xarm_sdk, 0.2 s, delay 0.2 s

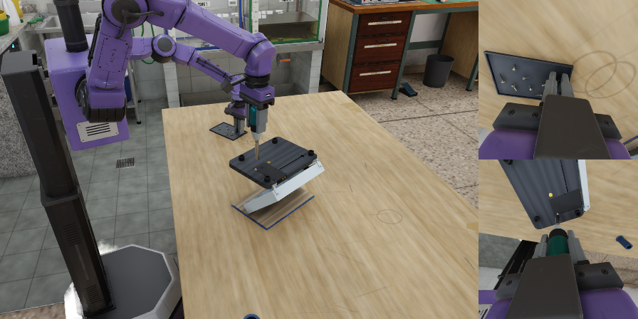R 450 -370 324, -1 0 -100, 17 -98 0, 36. L 632 131 18, 0 0 -100, 38 -92 0, 11. Base. Camera 7 -1210 827, 35 76 -55, 90 -43 -1
right.set_servo_cartesian([450.5, -370.0, 323.7, -179.9, 0.5, 10.0])
right.set_gripper_position(323)
left.set_servo_cartesian([632.0, 130.8, 17.5, -179.9, 0.1, 22.5])
left.set_gripper_position(96)
base.move(0.0, 0.0, 0.0)

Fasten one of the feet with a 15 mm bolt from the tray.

right.set_servo_cartesian([450.0, -369.7, 324.9, -179.9, 0.4, 10.0])
right.set_gripper_position(235)
left.set_servo_cartesian([631.7, 130.1, 12.6, -179.9, 0.1, 22.5])
base.move(-0.1, 0.0, 0.0)
